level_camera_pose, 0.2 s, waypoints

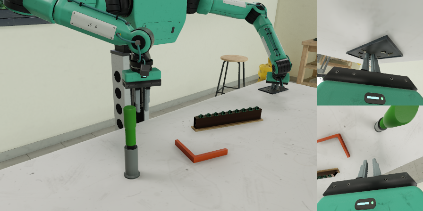R -51 329 823, 0 100 0, -94 0 -34, 15. L 659 482 1524, 19 73 66, -96 -1 28, 6. Base. Camera 500, 0 36 93, 100 0 0
R487582456500600500406500466015 L665620631519573566404499528006 B500500500

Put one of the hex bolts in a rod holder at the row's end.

L665618631519573566404499528000
